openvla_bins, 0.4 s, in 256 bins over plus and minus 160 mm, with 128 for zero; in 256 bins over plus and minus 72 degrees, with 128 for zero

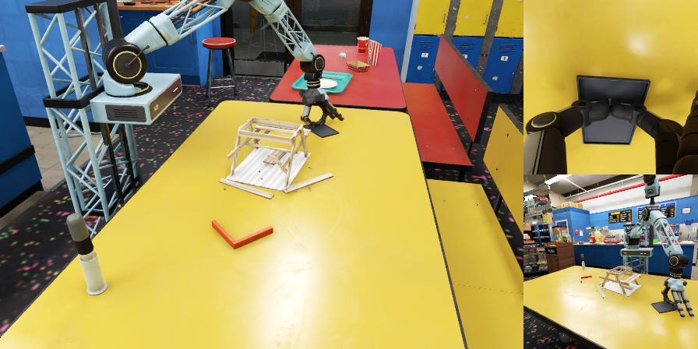R 251 -224 1848, 12 92 38, 86 -29 43, 0, tips 0 -14 158, 30 122 160, 0 10 160, -30 122 159. Base. Camera 729, -1 -87 -49

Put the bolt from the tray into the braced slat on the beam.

128 118 122 128 128 128 0 128 128 128 128 128 127 128 128 128 128 128 128 128 128 128
